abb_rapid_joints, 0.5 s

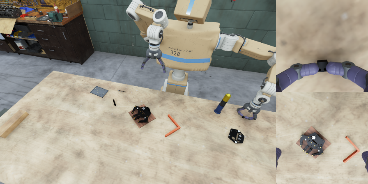R joints 146 15 -117 94 -77 51 72, 369 -175 376, 0 0 -100, 0 100 0, 126, tips 0 -74 146, 0 74 147. L joints 92 72 -123 92 -57 -1 -8, 310 518 7, 0 0 -100, 46 89 0, 10, tips 0 14 130, 0 -13 129. Torso joints 482. Base. Camera 1054 -41 916, -64 -23 -73, -29 95 -5
T_ROB_R: MoveAbsJ [145.6,14.5,-117.1,93.9,-77.3,51.0,72.3], vmax, fine, tool0;
T_ROB_R: g_MoveTo 126.1;
T_ROB_R: Set_thumb [0.0,-74.4,146.1];
T_ROB_R: Set_index [0.0,73.7,146.7];
T_ROB_L: MoveAbsJ [92.5,71.7,-123.5,92.0,-57.3,-0.9,-7.5], vmax, fine, tool0;
T_ROB_L: g_MoveTo 10.2;
T_ROB_L: Set_thumb [0.0,14.3,129.8];
T_ROB_L: Set_index [0.0,-12.5,129.4];
Set_torso [482.5];
Set_base [0.0,0.0,0.0];

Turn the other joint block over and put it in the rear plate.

T_ROB_R: Set_index [0.0,73.6,146.8];
T_ROB_L: MoveAbsJ [94.5,72.8,-122.6,93.2,-60.2,-0.8,-7.5], vmax, fine, tool0;
T_ROB_L: g_MoveTo 0.0;
T_ROB_L: Set_thumb [0.0,10.5,127.8];
T_ROB_L: Set_index [0.0,-6.4,126.4];
Set_base [0.0,0.2,0.0];
